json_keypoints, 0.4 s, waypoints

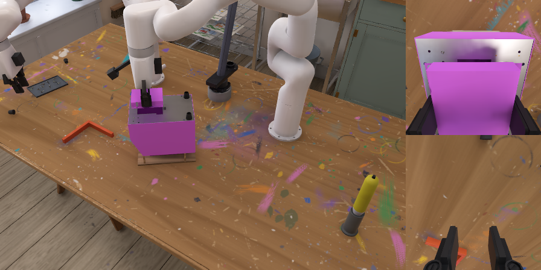R 542 -537 163, -8 12 -99, -87 -50 1, 34. L 423 -24 248, 0 -1 -100, -77 -63 1, 72. Camera 1132 648 928, -63 -41 -66, -55 84 1
{"right": {"points": [551.5, -551.5, 281.4, 565.3, -523.8, 162.4, 518.6, -550.9, 162.9]}, "left": {"points": [423.3, -23.4, 368.5, 387.3, -53.2, 248.7, 458.6, 5.3, 248.2]}}

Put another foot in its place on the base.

{"right": {"points": [571.3, -624.4, 219.9, 586.5, -597.4, 100.9, 539.6, -624.2, 101.1]}, "left": {"points": [423.8, -23.5, 368.5, 390.7, -50.3, 248.9, 454.9, 2.0, 248.1]}}
